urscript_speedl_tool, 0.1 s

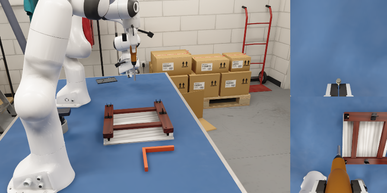R -69 270 1306, 3 100 0, 12 0 -99, 35. L -123 530 1674, 5 85 -53, -64 44 63, 2. Camera 618, -1 38 93, 100 3 0

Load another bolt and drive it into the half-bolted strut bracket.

speedl(in_tool([0.000, 0.000, 0.000, 0.00, 0.00, 0.00]), a=5) # right
rq_move(255) # right
speedl(in_tool([0.019, -0.155, 0.067, 0.31, 0.23, -0.44]), a=5) # left
rq_move(255) # left
